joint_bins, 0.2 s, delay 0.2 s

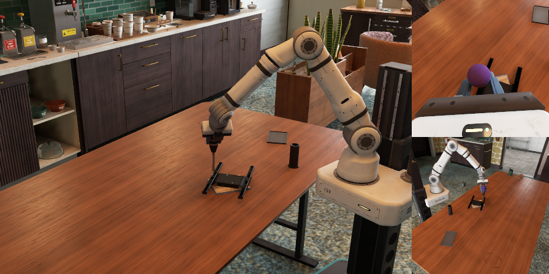R joints 41 29 108 -54 50 118, 376 -452 188, -31 -55 -78, -87 50 0, 37. Torso joints 460. Base. Camera 1498 866 930, -59 -71 -39, -77 64 0

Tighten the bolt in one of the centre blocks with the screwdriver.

129 129 127 131 127 126 0 128 128 128 128
